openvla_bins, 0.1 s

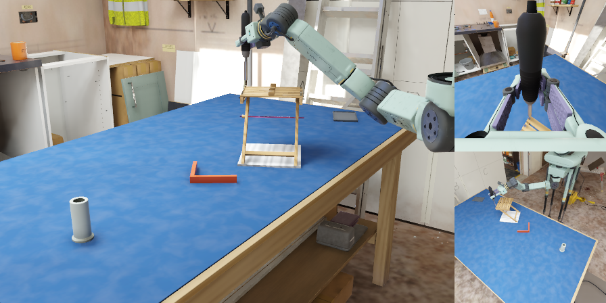R 58 -356 1633, -40 6 92, 90 -15 40, 28. Base. Camera 529, -1 -95 -32

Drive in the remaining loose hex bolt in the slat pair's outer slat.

128 129 128 128 128 128 1 128 128 128
